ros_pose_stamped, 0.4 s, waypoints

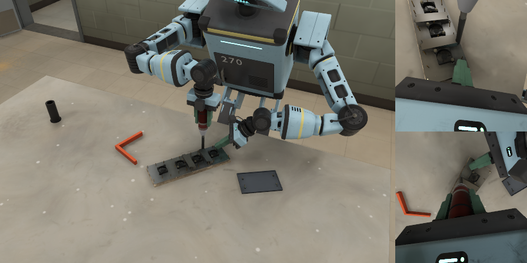R 457 -33 161, 1 0 -100, -1 100 0, 36. L 421 18 30, 27 -70 -67, -94 -35 -1, 0. Base. Camera 1352 357 921, -70 -32 -64, -42 91 0
right_pose: {position: {x: 0.4568, y: -0.0332, z: 0.1615}, orientation: {x: -0.007, y: 1.000, z: 0.000, w: 0.006}}
right_gripper: {position: 0.0364}
left_pose: {position: {x: 0.4212, y: 0.0185, z: 0.0296}, orientation: {x: 0.750, y: -0.520, z: 0.338, w: 0.230}}
left_gripper: {position: 0.0000}
base: {forward: 0.0000, left: 0.0000, turn_left: 0.000}

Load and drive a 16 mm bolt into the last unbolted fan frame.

right_pose: {position: {x: 0.4557, y: -0.0333, z: 0.1768}, orientation: {x: -0.007, y: 1.000, z: 0.002, w: 0.004}}
right_gripper: {position: 0.0265}
left_pose: {position: {x: 0.4204, y: 0.0202, z: 0.0258}, orientation: {x: 0.753, y: -0.518, z: 0.337, w: 0.228}}
